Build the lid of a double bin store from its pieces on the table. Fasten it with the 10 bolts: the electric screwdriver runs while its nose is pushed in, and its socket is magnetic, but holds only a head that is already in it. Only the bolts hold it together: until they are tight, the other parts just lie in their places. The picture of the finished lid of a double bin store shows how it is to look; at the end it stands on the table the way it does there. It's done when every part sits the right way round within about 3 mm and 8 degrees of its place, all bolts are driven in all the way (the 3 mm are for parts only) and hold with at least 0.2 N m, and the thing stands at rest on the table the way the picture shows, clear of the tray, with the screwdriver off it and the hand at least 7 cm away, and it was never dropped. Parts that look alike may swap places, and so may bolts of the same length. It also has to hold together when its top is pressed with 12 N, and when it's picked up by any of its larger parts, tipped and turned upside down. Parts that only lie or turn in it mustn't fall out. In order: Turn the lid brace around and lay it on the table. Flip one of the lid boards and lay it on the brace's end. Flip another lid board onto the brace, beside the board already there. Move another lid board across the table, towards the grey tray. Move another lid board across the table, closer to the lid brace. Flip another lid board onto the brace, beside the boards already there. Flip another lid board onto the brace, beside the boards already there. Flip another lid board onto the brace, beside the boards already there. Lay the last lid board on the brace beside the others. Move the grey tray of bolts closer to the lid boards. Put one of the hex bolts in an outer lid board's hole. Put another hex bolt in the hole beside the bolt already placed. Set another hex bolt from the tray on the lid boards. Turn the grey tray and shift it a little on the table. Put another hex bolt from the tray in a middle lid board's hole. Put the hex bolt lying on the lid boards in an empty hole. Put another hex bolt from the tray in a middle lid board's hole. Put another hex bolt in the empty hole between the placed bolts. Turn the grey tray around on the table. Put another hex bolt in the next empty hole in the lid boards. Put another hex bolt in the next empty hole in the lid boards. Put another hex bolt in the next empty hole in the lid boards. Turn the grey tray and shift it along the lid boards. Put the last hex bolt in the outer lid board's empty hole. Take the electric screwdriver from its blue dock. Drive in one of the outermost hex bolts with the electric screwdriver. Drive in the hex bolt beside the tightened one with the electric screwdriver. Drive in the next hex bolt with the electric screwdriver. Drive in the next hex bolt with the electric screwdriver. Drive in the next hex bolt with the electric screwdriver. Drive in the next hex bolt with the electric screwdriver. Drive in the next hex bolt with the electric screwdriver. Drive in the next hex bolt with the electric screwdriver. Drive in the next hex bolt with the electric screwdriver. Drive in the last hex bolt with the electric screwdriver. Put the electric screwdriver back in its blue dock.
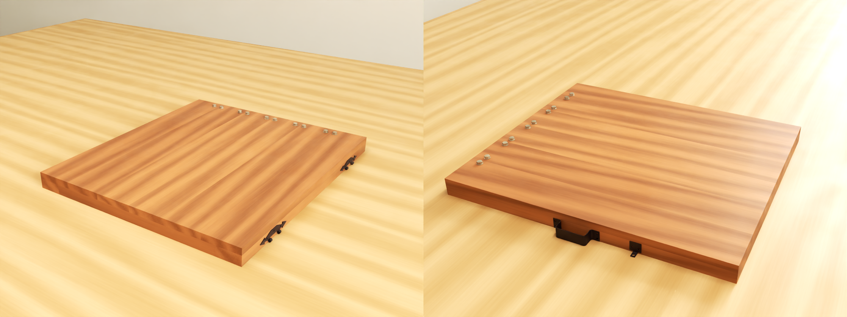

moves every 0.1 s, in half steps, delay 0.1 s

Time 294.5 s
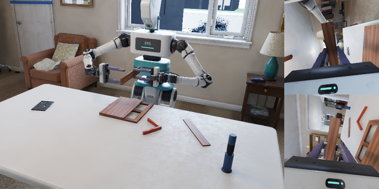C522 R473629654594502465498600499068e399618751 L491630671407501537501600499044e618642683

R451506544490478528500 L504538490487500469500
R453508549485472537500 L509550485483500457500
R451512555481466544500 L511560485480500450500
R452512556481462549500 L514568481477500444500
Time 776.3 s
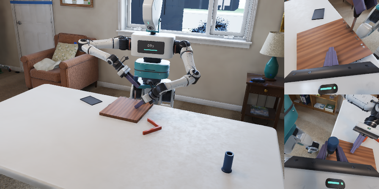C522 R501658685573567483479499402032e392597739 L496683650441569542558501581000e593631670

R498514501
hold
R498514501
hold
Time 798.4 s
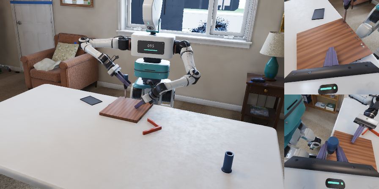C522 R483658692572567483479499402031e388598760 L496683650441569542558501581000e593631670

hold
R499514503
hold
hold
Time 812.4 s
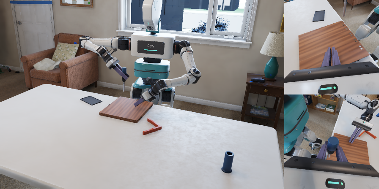C522 R479645693572567484479500402031e388596766 L496677650441569542558500581017e593630669

L499470498500500500540
L500484500500500500524
L500494500
hold
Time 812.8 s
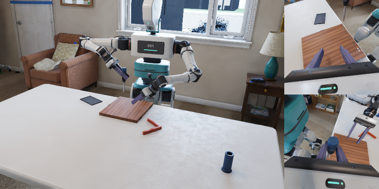C522 R480645693572567484479499402031e388596766 L496672649442570542558500581070e594627668

hold
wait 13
B500500501
R502500499500498500500 L504500499 B500500506
R507500495500496500500 L510500498500498500500 B500500513
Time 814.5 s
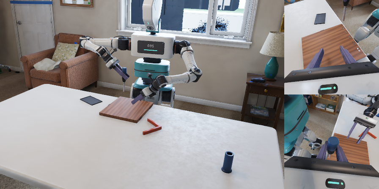C522 R480645693573567484479499402031e388596766 L497672649441570542558500582070e594627668

R512498491500496500500 L519500495500496500500 B500500520
R514498491500494500500 L525500493500494500500 B500500527
R516498492500494500500e502492470 L526498496501494502500 B500500535
R517498493500494500500 L526500496501494502500 B500500542
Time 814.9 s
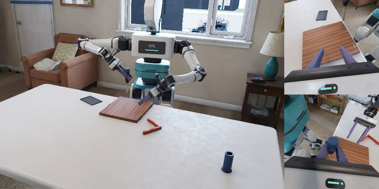C522 R487646689574567493490500400031e388596753 L509672647438570535549500587070e604627673

R516500491500494500500 L524500497500494500500 B500500548
R515500492500494500500 L524502498502494500500 B500500554
R515498495498496500500 L522500500500494500500 B500500559
R516498496498496500500 L520500501500496500500 B500500564
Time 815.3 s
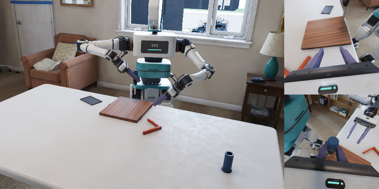C522 R503646682574567508510500401031e393595727 L533672645431569522530500595070e621627688

R514498499500496500500 L520500502500496500500 B500500568
R512500497500496500500 L518500503500496500500 B500500572
R510500498500496500500 L516500504500496500500 B500500576
R510498499500496500500 L512500505 B500500579
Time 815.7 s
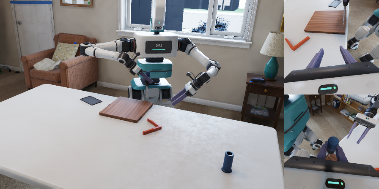C522 R524646679570567525535499406031e406595695 L562672650428570504506500600070e638627713

R508498501 L510500503500498500500 B500500580
R506498501 L508500503500498500500 B500500581
R504498501500500500500 L505500503500498500500 B500500581
B500500581
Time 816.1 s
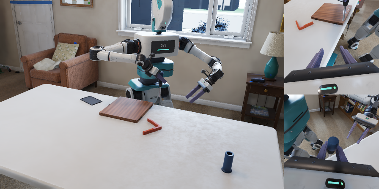C522 R550645682559567545561500421031e435595659 L594672666430569482476500597070e650627752

B500500581
B500500579
R496500498 L498500499 B500500576
R494500499 L495500497500502500500 B500500573
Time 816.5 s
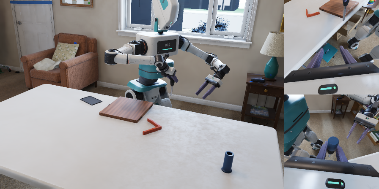C522 R567645688548567557577500436031e456595644 L613672682436569468455500589070e650627775

R492498497500502500500 L493500493 B500500570
R492498497500504500500 L492498491500504500500 B500500566
R493498493 L491500489 B500500561
R490500493500504500500 L491500486500504500500 B500500556
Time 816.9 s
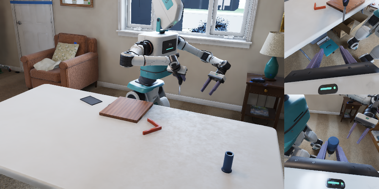C522 R581645698535567566589500454031e487595630 L628672703444569455437500578070e642627804

R489500491500504500500 L491500484500504500500 B500500550
R489498491500504500500 L490500482500506500500 B500500544
R489498489500506500500 L489500480500506500500 B500500537
R488500487500506500500 L489500478500506500500 B500500530
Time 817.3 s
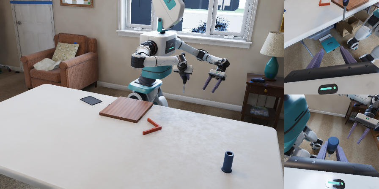C522 R587645704528567569593500462031e499595627 L634672712448569450431500572070e637627813

R486500488500506500500 L490500478502506499500 B500500523
R487498487500506500500 L487500477502506499500 B500500516
R487498487500506500500 L488500477500506500500 B500500508
R486498485500506500500 L490500476500506500500
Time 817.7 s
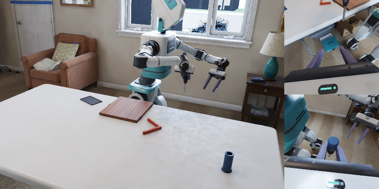C522 R588645705527567569593500464031e503595626 L634672714449570449429500571070e633627815

R487500487500506500500 L491500478500506500500
R492500491 L493500485
L497500495
R499498498 L499498498
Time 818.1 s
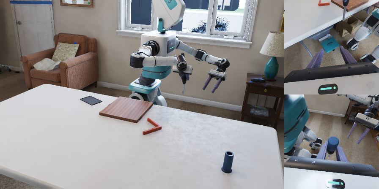C522 R586646702529567568592500461031e497595627 L633672710447569451432500573070e633626810

hold
hold
hold
R500498500500502500500
hold
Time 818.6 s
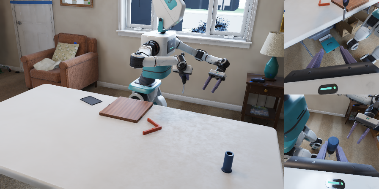C522 R586646702529567568592500461031e497595627 L632672710447569451432500573070e633626810

R500500500500498500500
R500500500 B505500500
B514500501
L503502501 B526500502
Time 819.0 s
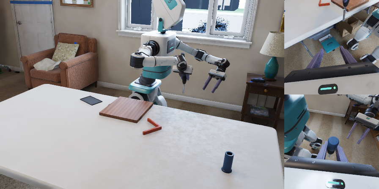C522 R586645702529567569592500461031e498595627 L633671710448569451432500573070e634626809

R504500500 L504502502 B537500502
B546500503
B554500504
R503498501 L501500502 B559500504
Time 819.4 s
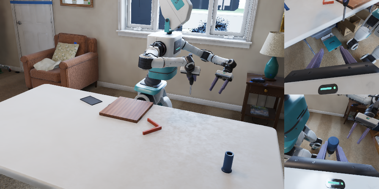C522 R604646696528567569592500462031e520595618 L650671704448570450431500572070e653626803

R503500501 L503502501500498500500 B562500504
L501500502 B564501504
B563501504
B560500504
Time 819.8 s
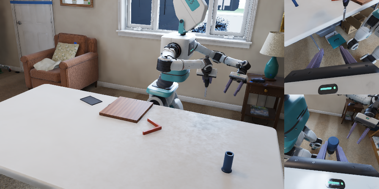C522 R627646687528567569593500463031e541595610 L674672696449570449430500571070e672626796

B554500504
L499500498 B547500503
B538500502
R497498499 L497498499500502500500 B528500502
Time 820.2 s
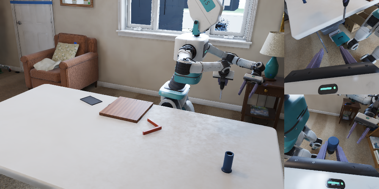C522 R651646679527567569593500464031e565595600 L697672688450569449429500570070e695626788

L496498498 B517500501
hold
R495496499 L496498498
hold
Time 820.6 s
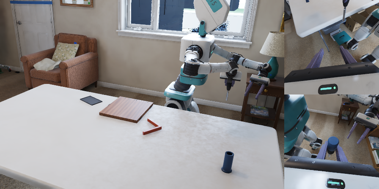C522 R659646676526567570593500464031e573595597 L705672685449569449429500571070e702626785

R500498500
hold
hold
hold
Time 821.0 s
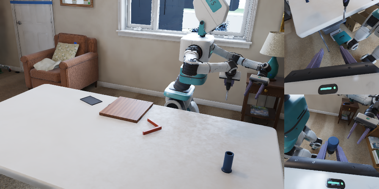C522 R658645676527567570593500464031e573595597 L705672685449569449429500571070e702626785

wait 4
E495499
E475494
E445488
E412480
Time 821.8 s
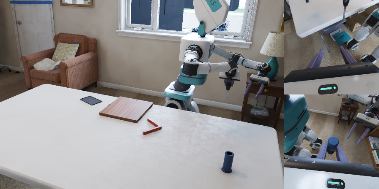C522 R658645676527567570593500464031e573595597 L705672685449569449429500571070e702626784

E383474
E364469
E356468
E361469
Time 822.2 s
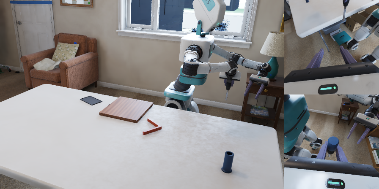C522 R658645676527567570593500464031e573595597 L705672685449569449429500571070e702626784

E377473
E404478
E438486
hold
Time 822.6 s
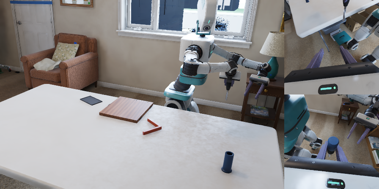C522 R658645676527567570593500464031e573595597 L705672685449569449429500571070e702626784

hold
hold
hold
hold
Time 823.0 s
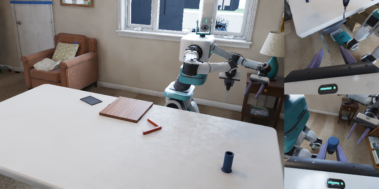C522 R658645676527567570593500464031e573595597 L705672685449569449429500571070e702626784

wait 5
R499498492500504500500
R495494476500512500500
R491492455500522500500
R488490429500534500500
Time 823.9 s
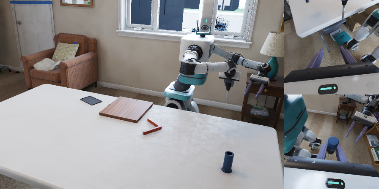C522 R658645672531567568591500458031e569595598 L705672685449569449429500571070e702626784

R484488407500544500500
R479488398500548500500
R477488396500550500500e400498563
R478488396500550502500
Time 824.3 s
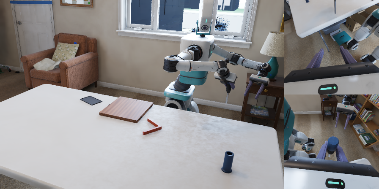C522 R654642651552566553572500430031e547594607 L705672685449569449429500571070e702626784

R481490397500550502500
R483494399498548500500e449496550
R483496397498546500500
R480496392500548500500
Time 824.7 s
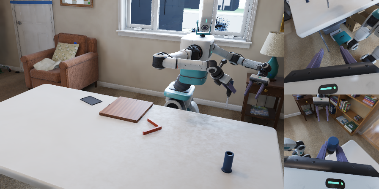C522 R650640628568567530541500409031e531593620 L705671685449569449429500571070e702626785

R474494388500550500500e470490538
R474488388498550500500 Le500502500
R472488390498550500500e485476524
R470492393500552500500 Le502506502
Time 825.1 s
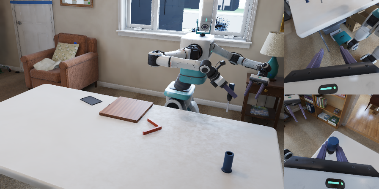C522 R644639604574567503504500400031e524592628 L704672685449569449429500571070e702625784

R468490393500552500500e495460513
R468490393500550500500
R468488391498550500500
R468494393498550500500e515470488
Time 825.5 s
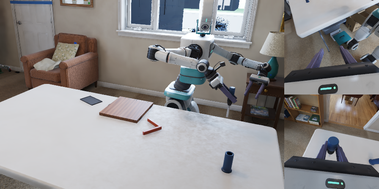C522 R637637580570567475465500406031e523584631 L705671685449569449429500571070e702625784

R468494393500552500500
R470492393500552500500
R468492395498550500500e526506465
R465492397498550500500
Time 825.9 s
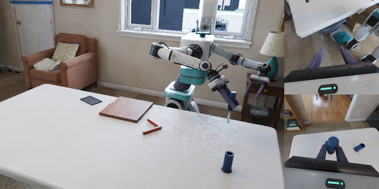C522 R629636553552567447429500430031e529580625 L705671685449569449429500571070e702626784

R463490397500552500500
R460490396500552502500
R461490398498550502500
R463490403498548500500
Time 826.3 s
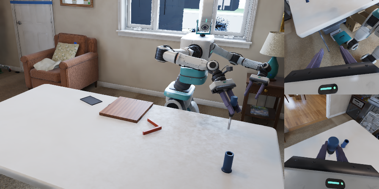C522 R621634530529567432408500462031e537582615 L705672685449570449429500571070e702626784

R465488403498548500500
R463488401498550502500
R463490399500552502500
R461492400498552500500
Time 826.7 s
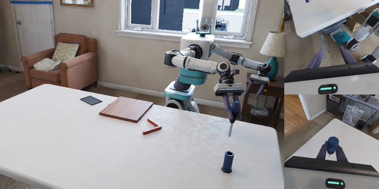C522 R612631508501567426400500499031e552588604 L705672685449570449429500571070e702626784

R462496410498546500500
R468500429498540502500
R479504452498528502500
R493508477498514502500
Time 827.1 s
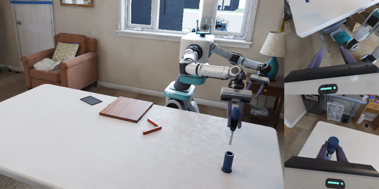C522 R606631493480567429404500527031e568595598 L705672685449570449429500571070e702626784

R499508492
hold
R502500502500500500500
hold
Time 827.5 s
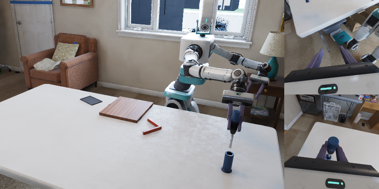C522 R605633490477566429405500530031e574596597 L705672685449570449429500571070e702626784

hold
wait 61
R500504498
R502510496502500500500
R502522496
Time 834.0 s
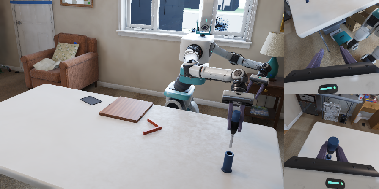C522 R605633490477567429405500530031e574597597 L705672685449569449429500571070e702626784

R502532496
R500548498
R500558500
R502558502
